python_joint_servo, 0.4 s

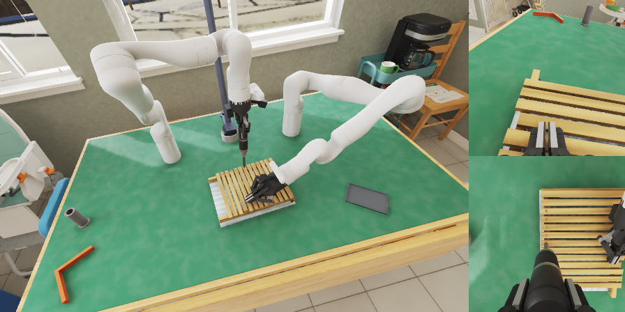R joints 11 45 -88 93 -135 -87 -7, 281 20 268, 0 0 -100, 100 7 0, 36. L joints -29 78 -62 117 2 0 80, 456 -1 69, 7 -86 -50, -97 -17 15, 3. Camera 908 -95 795, -69 8 -72, 21 97 -10
right.servo_j([0.191, 0.779, -1.538, 1.619, -2.361, -1.517, -0.128])
right.gripper.move(0.036)
left.servo_j([-0.513, 1.367, -1.082, 2.047, 0.030, -0.001, 1.400])
left.gripper.move(0.003)

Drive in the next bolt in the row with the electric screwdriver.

right.servo_j([0.188, 0.783, -1.537, 1.628, -2.357, -1.505, -0.132])
right.gripper.move(0.027)
left.servo_j([-0.512, 1.370, -1.079, 2.045, 0.030, -0.002, 1.400])
left.gripper.move(0.007)
